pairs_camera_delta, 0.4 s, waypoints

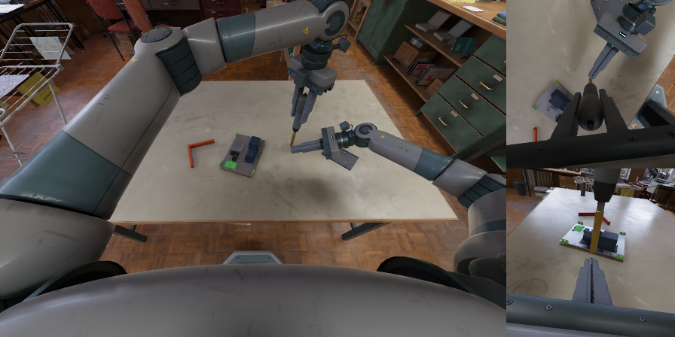R 174 -81 721, -90 15 41, 11 -83 55, 2. L 156 -179 572, 0 55 84, 57 69 -45, 34. Base. Head -1 56. Camera 650, 0 -55 -84

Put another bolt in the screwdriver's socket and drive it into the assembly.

R: position x=-4 y=+0 z=+0 rotation rx=+1.0 ry=-0.7 rz=+0.0 grip=-2 | L: position x=+0 y=+1 z=+2 rotation rx=+0.2 ry=-0.2 rz=-0.9 grip=-10 | base forward=+0 left=-1 turn_left=+0.0 | head pan=-0.1 tilt=+0.0
